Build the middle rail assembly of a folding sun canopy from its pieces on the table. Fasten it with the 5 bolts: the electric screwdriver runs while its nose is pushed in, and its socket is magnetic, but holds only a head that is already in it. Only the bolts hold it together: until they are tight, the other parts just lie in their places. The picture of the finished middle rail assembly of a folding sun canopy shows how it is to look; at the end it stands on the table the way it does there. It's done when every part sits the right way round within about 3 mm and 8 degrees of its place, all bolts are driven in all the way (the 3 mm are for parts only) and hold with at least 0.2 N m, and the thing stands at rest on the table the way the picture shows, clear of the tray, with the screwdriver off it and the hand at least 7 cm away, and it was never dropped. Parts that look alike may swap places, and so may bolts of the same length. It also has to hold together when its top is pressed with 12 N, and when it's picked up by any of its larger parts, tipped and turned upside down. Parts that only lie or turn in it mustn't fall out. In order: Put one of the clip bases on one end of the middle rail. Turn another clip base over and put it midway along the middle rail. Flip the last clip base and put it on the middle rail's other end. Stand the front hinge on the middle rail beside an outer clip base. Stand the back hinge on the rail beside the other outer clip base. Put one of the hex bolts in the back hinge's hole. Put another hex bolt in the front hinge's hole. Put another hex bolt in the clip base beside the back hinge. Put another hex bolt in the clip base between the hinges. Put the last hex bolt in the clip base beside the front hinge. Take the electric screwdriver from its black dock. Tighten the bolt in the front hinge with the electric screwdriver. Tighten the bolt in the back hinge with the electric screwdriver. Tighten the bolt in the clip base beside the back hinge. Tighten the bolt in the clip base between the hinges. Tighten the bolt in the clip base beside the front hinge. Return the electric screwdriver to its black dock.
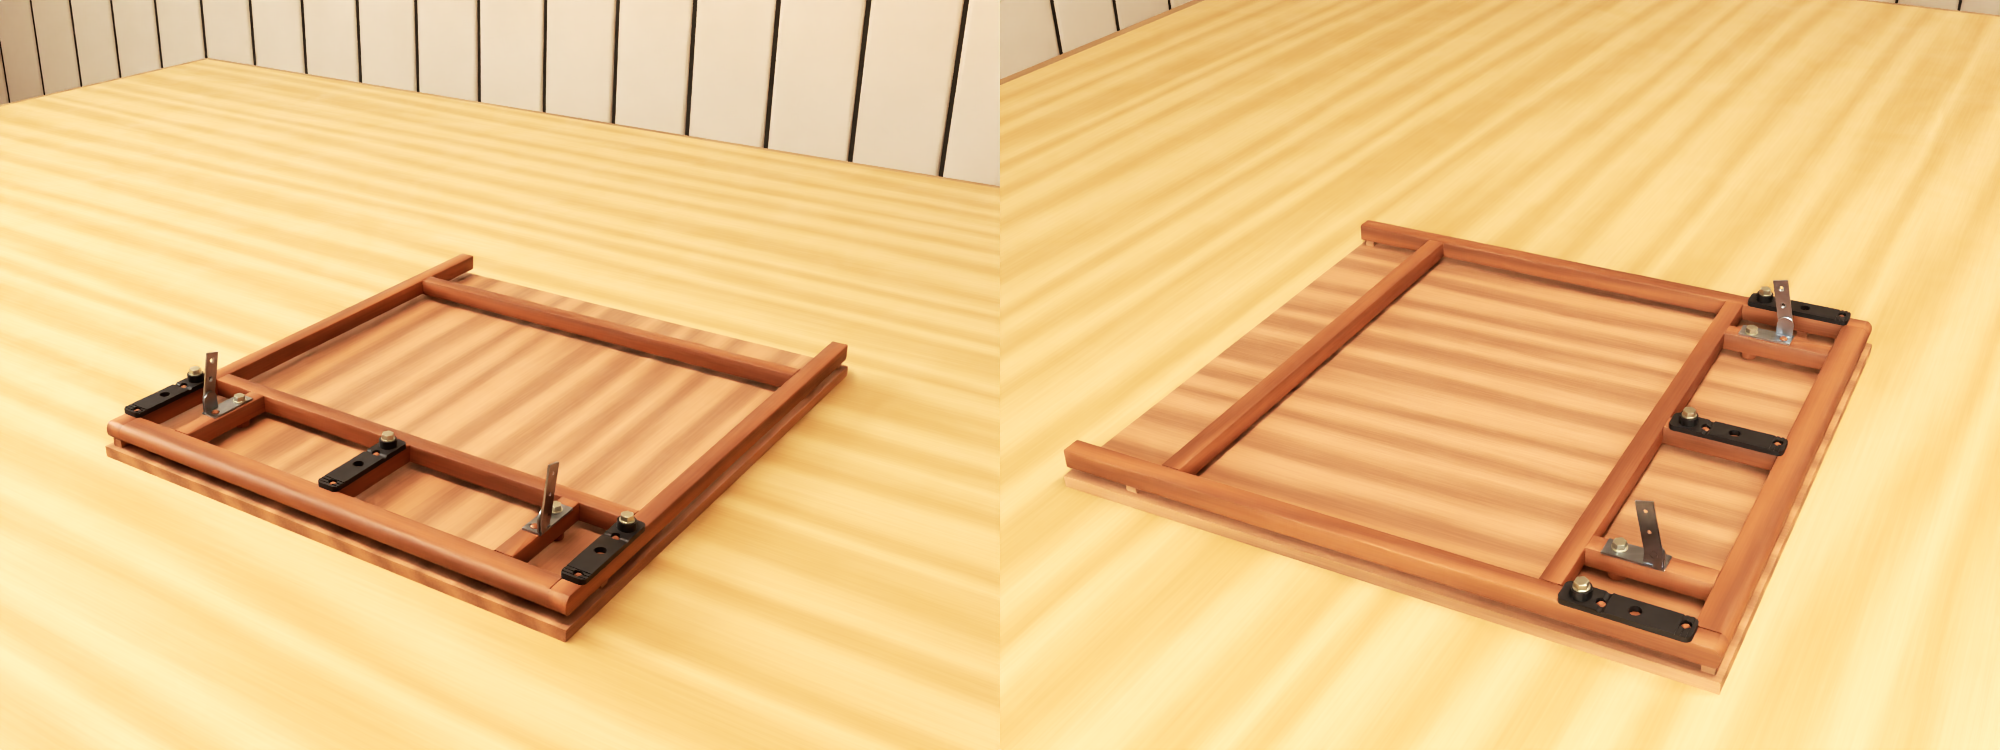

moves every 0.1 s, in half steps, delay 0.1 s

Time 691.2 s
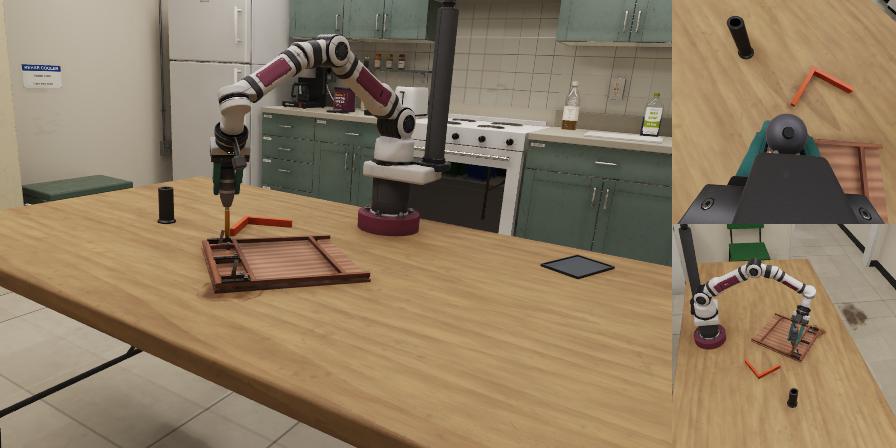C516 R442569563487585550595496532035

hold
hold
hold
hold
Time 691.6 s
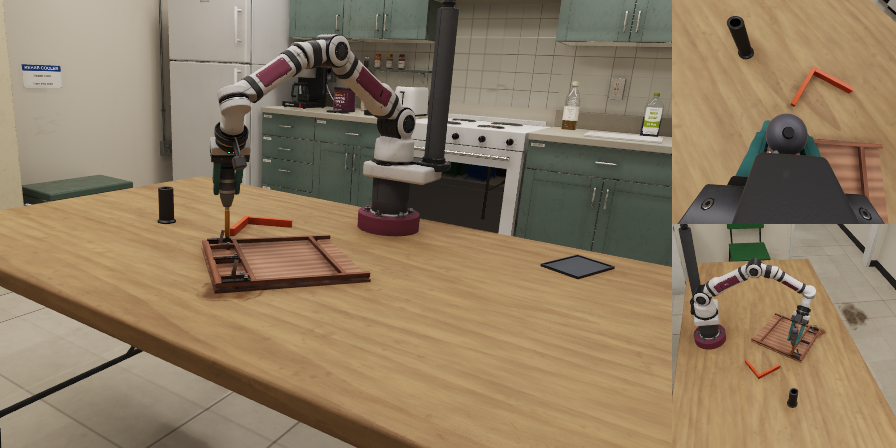C516 R442569563487585550595496532035

hold
hold
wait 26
R499504502
R498498503
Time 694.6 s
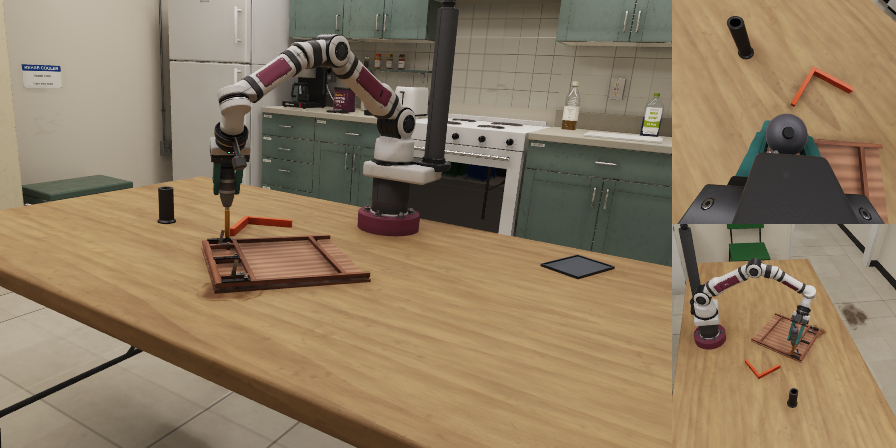C516 R442569563487585550595496532035

R496498507495500497500
R494502510491500495500
R491506515488500493500
R489506519485500491500
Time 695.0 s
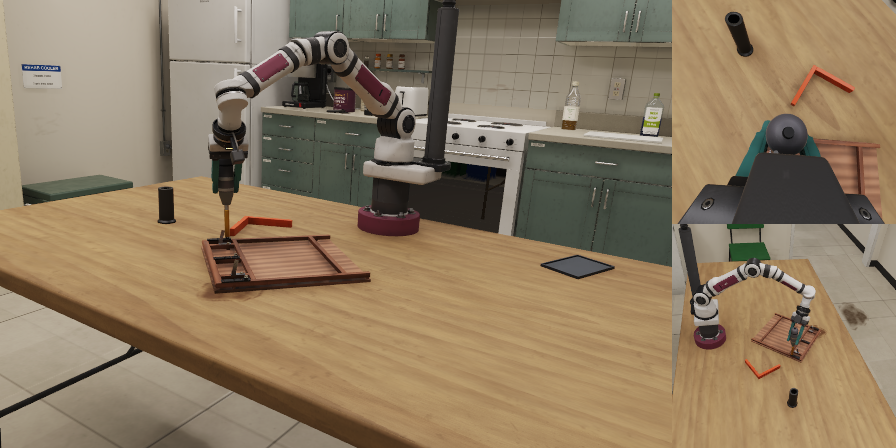C516 R441569565490588545594495532035

R486508522481500489500
R486510522481500489500
R487510520483500490500
R487512520484500488500
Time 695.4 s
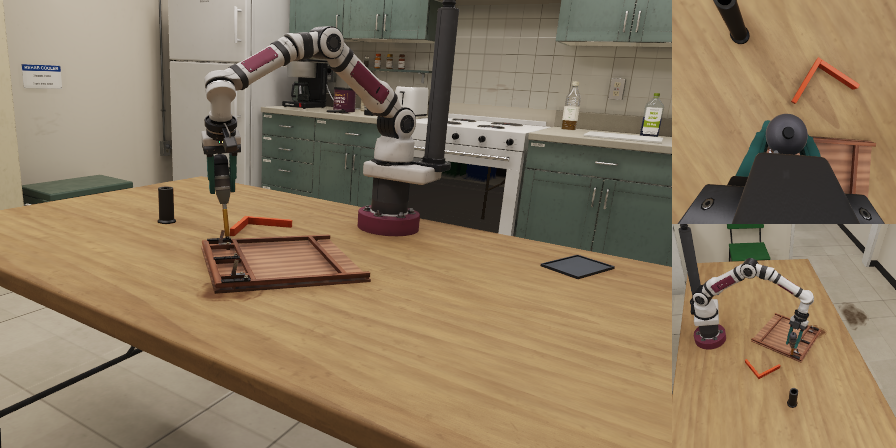C516 R438570569499595530594490533035

R487512520484500488500
R491512518485500491500
R493512515488500493500
R494510510491500492500
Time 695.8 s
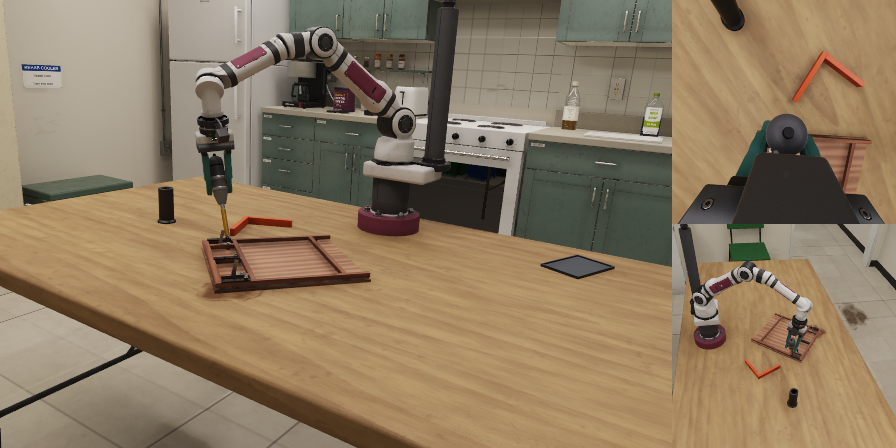C516 R436572573508598516593487535035

R497504505496500495500
R502498501
R503492499
R502486501
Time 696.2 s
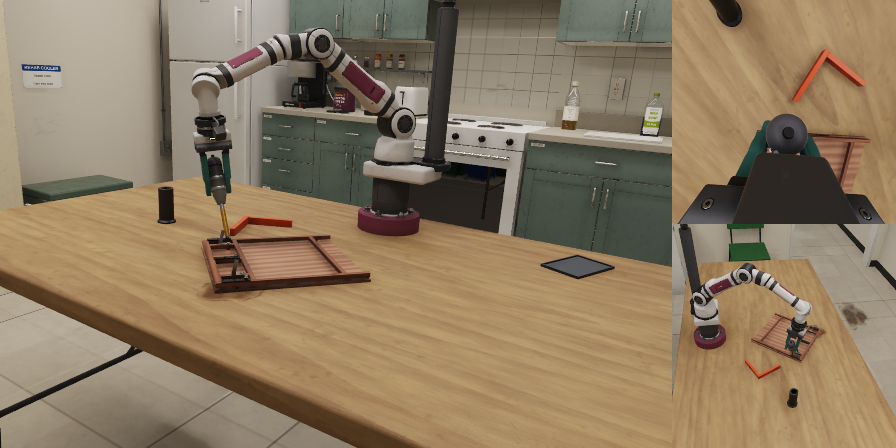C516 R435572574510599513592486535035

R500486500500500500490
R500492500500500500490
R500498500500500500490
R500498500500500500490
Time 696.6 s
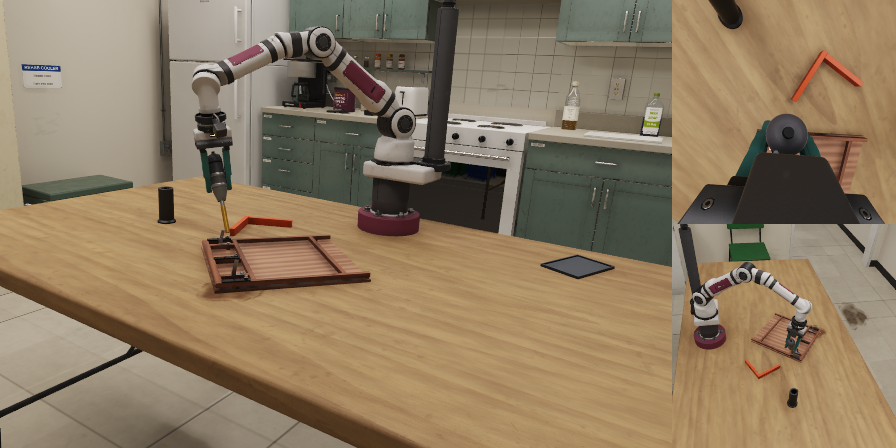C516 R435570574511599513592485535035

R500498500
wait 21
R499496502
R490490508502498501500
R481482516502494504500
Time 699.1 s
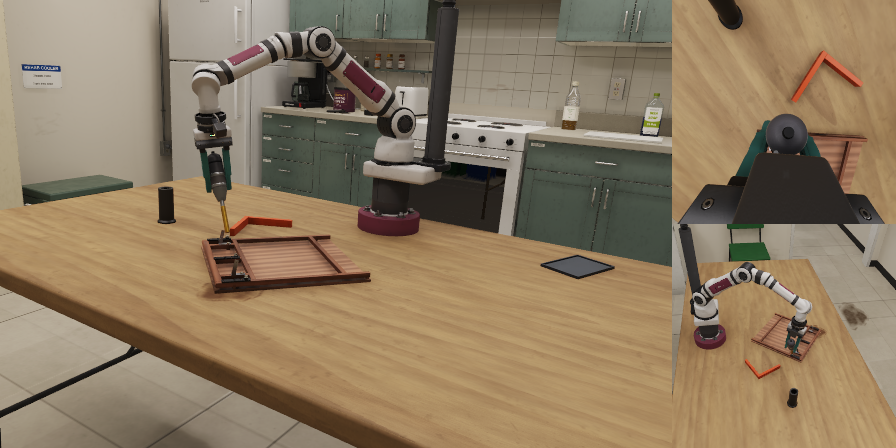C516 R435570575510599513592486535035

R462468531506490509500
R447456545510488511500
R437450553513486513500
R431452559516484517500
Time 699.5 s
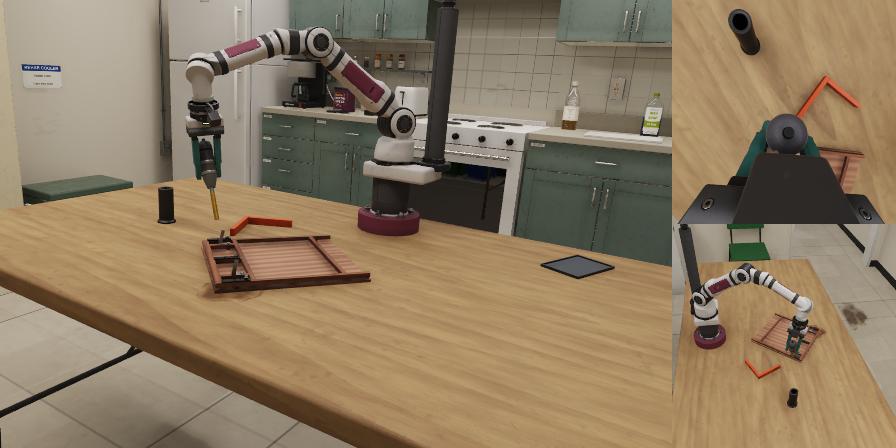C516 R426563582504598519590489542035

R428456564517484518500
R425458564517484518500
R423458565519484519500
R424458563520484517500
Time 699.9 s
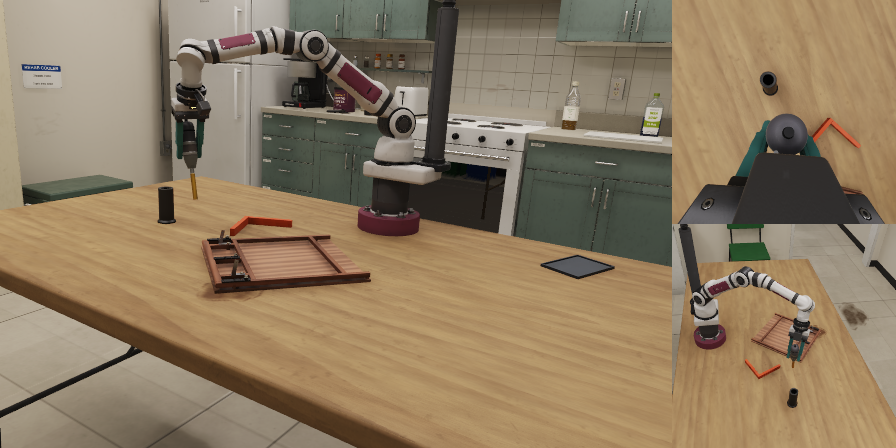C516 R411553596489595530586494551035

R426460563518486516500
R430464560517486518500
R441478551515488514500
R456492537513490510500
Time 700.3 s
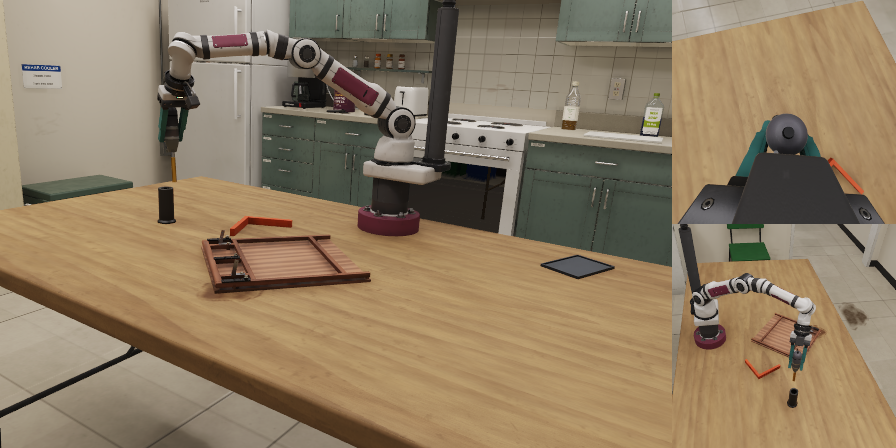C516 R396546609475588540581496559035

R476506520507494507500
R489512507
R497508501
hold
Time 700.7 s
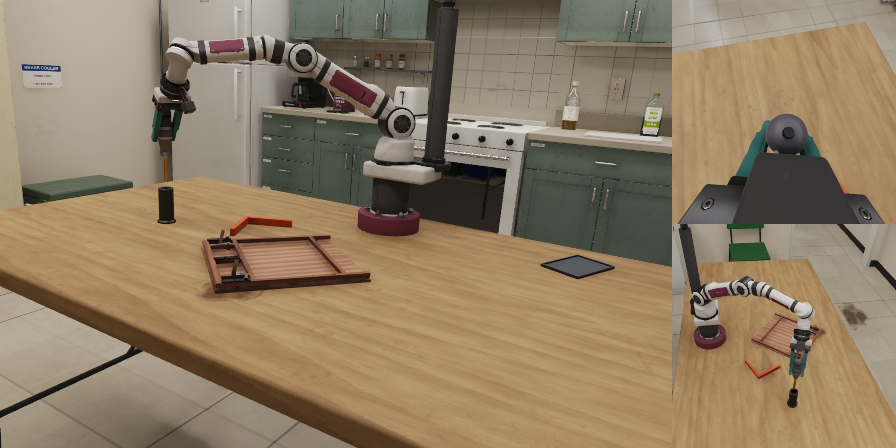C516 R392547613471585543579496561035

hold
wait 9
R500500500
R500504500
R500510500
